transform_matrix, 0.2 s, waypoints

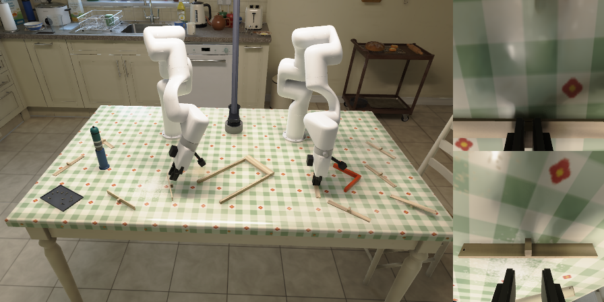R 495 -242 76, 14 -43 -89, 95 31 0, 24. L 456 367 30, 0 0 -100, 100 -5 0, 7. Camera 1507 12 891, -82 -3 -57, -4 100 1
right matrix: -0.279 0.949 0.144 0.495 0.845 0.314 -0.433 -0.242 -0.456 0.001 -0.890 0.076; gripper: 0.024
left matrix: 0.053 0.999 0.000 0.456 0.999 -0.053 0.004 0.367 0.004 0.000 -1.000 0.030; gripper: 0.007

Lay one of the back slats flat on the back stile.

right matrix: -0.284 0.948 0.142 0.495 0.845 0.318 -0.429 -0.241 -0.452 -0.002 -0.892 0.075
left matrix: 0.052 0.999 -0.003 0.456 0.999 -0.052 0.004 0.367 0.004 -0.003 -1.000 0.060; gripper: 0.000
